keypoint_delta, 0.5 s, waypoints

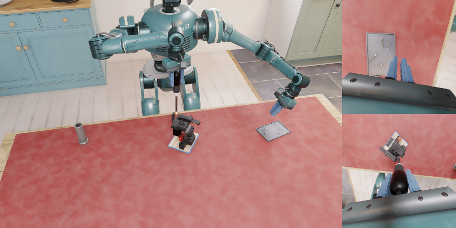R 14 694 959, 0 100 0, -87 0 -50, 34. L 507 946 1034, -41 91 -5, -21 -5 98, 10. Base. Camera 1029, -1 68 74, 100 1 0

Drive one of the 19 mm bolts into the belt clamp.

R500525500471500482530500516 L505534488543514520528512510 B500501500
